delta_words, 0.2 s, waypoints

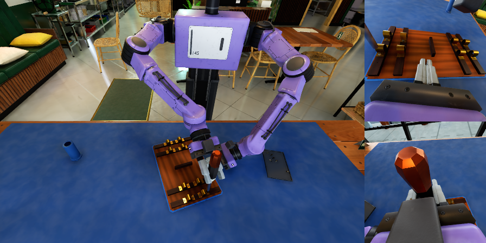R 112 486 272, 29 49 -82, -94 0 -34, 35. L 107 613 401, -88 46 -15, -17 0 98, 5. Base. Camera 634, 1 68 74, 100 -2 0

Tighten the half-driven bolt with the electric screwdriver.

R right 1 close 9 L down 4 away 1 tipaway 0 open 3
